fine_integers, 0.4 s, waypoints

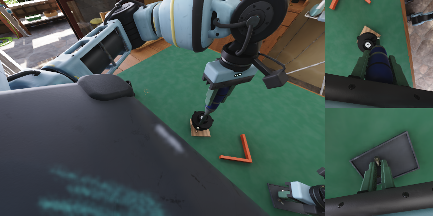R 466 -297 15, -1 1 -100, 34 -94 -1, 10. L 427 94 293, -3 -6 -100, -87 49 0, 37. Head 45 55. Camera 153 51 568, 41 41 -82, 71 -71 0
46628,-29722,1513,-30812,-5453,67,1005,42745,9366,29256,15601,-26657,536,3667,7841,9590

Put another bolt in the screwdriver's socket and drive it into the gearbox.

46615,-29713,1510,-30804,-5459,72,5,42730,9363,29377,15603,-26661,537,2668,7835,9590
